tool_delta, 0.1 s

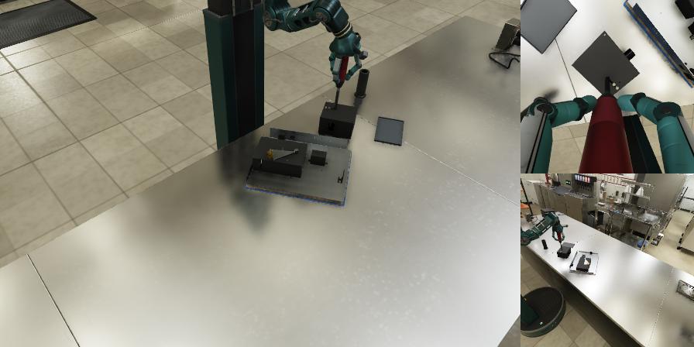R 270 725 1227, 0 100 0, -100 0 2, 28, tips 0 -23 151, 19 11 152, -19 11 152. Base. Camera 932, 0 69 72, 100 0 0

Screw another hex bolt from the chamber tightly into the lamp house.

R500501497500500500485t500526486i479477483m524474479 B500500500
